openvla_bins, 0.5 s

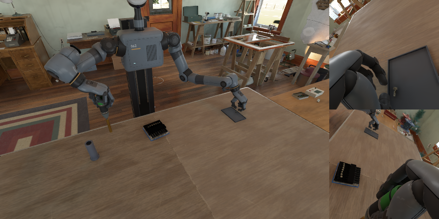R -269 -24 723, 4 76 65, 99 -9 5, 25, tips 17 18 124, 24 57 125, 6 61 124, -14 43 56. L 517 -2 1145, 2 80 60, -71 -41 57, 5, tips 17 -31 108, 25 -61 109, 6 -44 75, -13 -40 66. Base. Camera 722, -2 -80 -60

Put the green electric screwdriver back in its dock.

58 155 105 129 156 148 26 128 128 128 128 128 128 128 128 128 128 128 128 128 128 128 128 128 128 12 128 128 128 128 128 128 128 128 128 128 128 128 128 128 128
